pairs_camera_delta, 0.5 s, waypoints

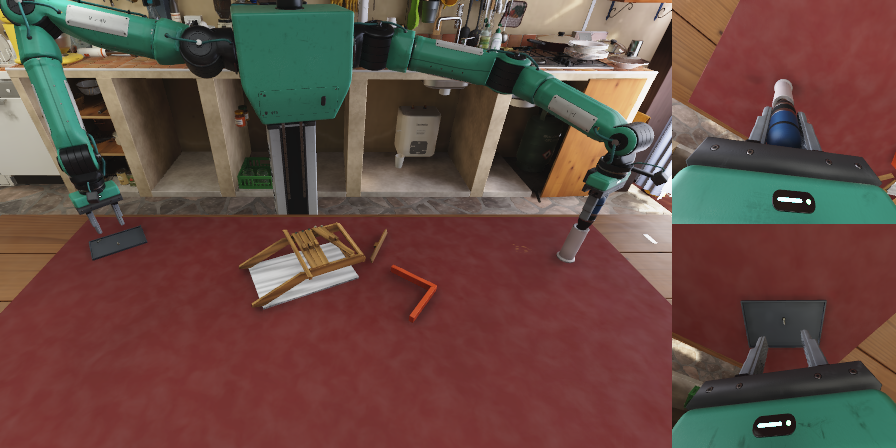R -663 2 1040, -1 80 60, -72 42 -56, 50. L 679 -30 949, -1 80 59, -85 31 -42, 36. Base. Camera 700, 1 -80 -60

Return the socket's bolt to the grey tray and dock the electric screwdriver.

R: position x=+0 y=+0 z=+0 | L: position x=-1 y=+5 z=+3 rotation rx=-0.1 ry=-0.3 rz=+0.3 grip=-36 | base forward=+0 left=+0 turn_left=+0.0
